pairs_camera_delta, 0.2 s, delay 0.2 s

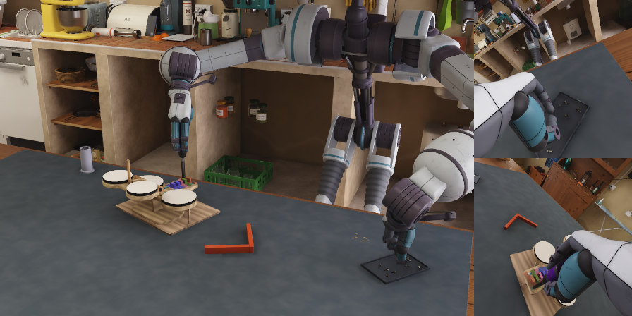R -171 -43 1736, -3 92 38, -10 38 -92, 25, tips 22 34 153, 33 79 154, 9 80 154. L 411 256 1421, 3 92 39, -3 39 -92, 0, tips 24 -45 133, 27 -72 136, 9 -54 93. Base. Camera 1547, 0 -93 -37

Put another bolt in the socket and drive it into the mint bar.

R: position x=+1 y=+4 z=+1 rotation rx=-0.3 ry=+0.0 rz=-0.1 grip=-15 thumb thumb_x=+3 thumb_y=+26 thumb_z=-8 index index_x=-2 index_y=-12 index_z=-3 middle middle_x=-1 middle_y=-12 middle_z=-5 | L: position x=+0 y=+0 z=+0 index index_x=+0 index_y=+0 index_z=+0 middle middle_x=+0 middle_y=-1 middle_z=-1 | base forward=+0 left=+0 turn_left=+0.0
